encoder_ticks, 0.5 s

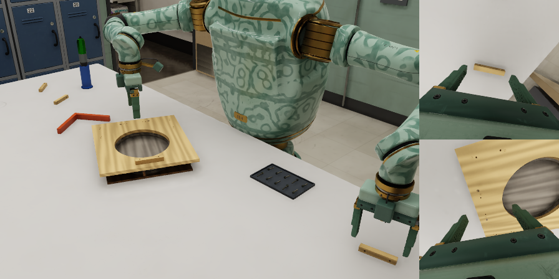R joints 89 50 -80 123 119 -115 133, 436 -198 863, 0 1 -100, 40 91 1, 98. L joints 117 99 -118 93 114 -91 35, 353 610 804, 0 0 -100, -24 97 0, 94. Torso joints 227. Base. Camera 1081 906 1402, -58 -67 -46, -75 66 0
3056,2620,1140,3448,3405,744,3566,98,3383,3179,700,3103,3343,1018,2443,94,227,0,0,2048

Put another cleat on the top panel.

3056,2620,1139,3448,3405,744,3567,98,3374,3173,686,3095,3332,1049,2428,94,227,0,0,2048
